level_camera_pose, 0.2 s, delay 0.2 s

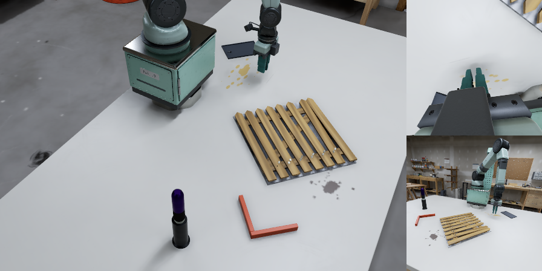R 225 886 1204, -1 100 0, -59 0 -81, 11. Camera 958, 0 72 69, 100 0 0
R556722551499600500441500419011

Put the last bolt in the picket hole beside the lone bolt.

R548722573499600500456500410011
